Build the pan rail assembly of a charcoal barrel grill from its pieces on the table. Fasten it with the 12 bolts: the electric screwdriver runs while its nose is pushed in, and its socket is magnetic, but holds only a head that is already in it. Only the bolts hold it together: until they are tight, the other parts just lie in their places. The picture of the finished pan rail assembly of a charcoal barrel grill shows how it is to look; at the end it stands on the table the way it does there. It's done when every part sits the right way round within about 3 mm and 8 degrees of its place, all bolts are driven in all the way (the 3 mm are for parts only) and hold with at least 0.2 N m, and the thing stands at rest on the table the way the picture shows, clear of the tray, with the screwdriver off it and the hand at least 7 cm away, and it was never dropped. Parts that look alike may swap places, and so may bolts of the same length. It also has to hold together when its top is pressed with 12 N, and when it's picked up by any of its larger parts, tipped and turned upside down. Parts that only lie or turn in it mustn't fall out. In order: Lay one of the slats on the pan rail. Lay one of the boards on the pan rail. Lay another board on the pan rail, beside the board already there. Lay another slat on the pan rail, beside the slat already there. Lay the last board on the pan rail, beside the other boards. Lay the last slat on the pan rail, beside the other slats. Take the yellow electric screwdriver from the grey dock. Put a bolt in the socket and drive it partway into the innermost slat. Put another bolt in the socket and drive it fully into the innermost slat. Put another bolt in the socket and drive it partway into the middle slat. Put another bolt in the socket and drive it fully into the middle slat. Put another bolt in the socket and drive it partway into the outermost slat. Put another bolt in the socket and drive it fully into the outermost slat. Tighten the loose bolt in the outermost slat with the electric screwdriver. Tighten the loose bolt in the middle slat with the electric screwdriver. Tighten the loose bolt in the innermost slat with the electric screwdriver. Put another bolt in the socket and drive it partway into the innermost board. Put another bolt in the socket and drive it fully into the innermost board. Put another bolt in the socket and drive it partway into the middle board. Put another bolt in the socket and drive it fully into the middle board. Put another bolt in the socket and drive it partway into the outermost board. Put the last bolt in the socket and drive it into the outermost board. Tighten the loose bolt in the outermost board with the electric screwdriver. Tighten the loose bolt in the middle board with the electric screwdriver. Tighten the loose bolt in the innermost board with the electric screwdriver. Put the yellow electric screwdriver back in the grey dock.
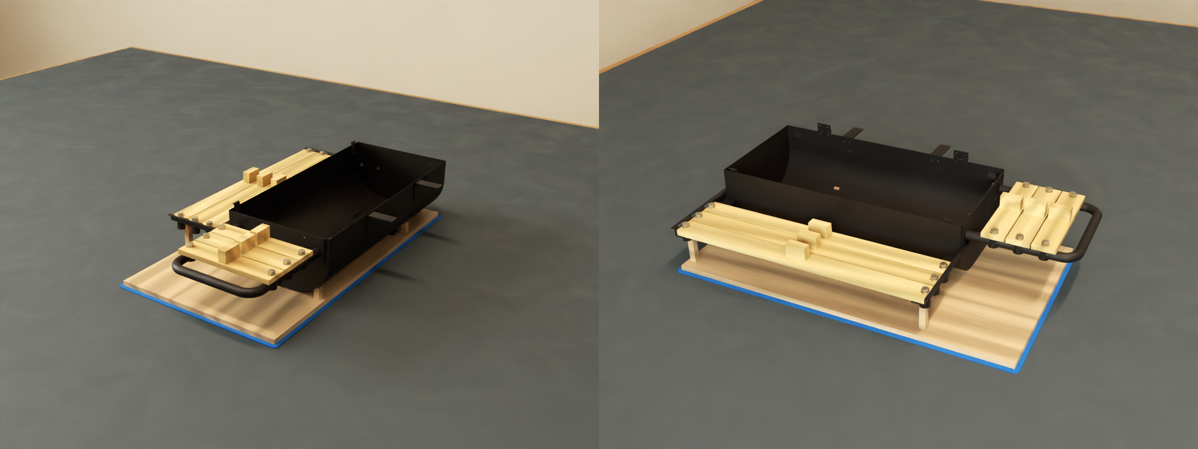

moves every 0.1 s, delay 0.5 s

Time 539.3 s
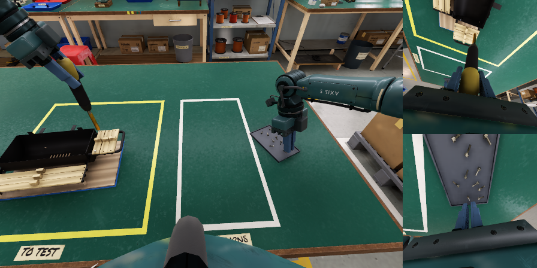C545 R572622355521594474579499561007e599545307 L423566361542590512474499597035e390541285

hold
hold
hold
hold
hold
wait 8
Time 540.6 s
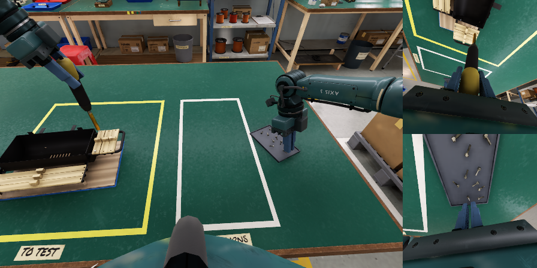C545 R572622355521594474579499561007e599545307 L423566361542590512474500597035e390541285

hold
hold
hold
hold
hold
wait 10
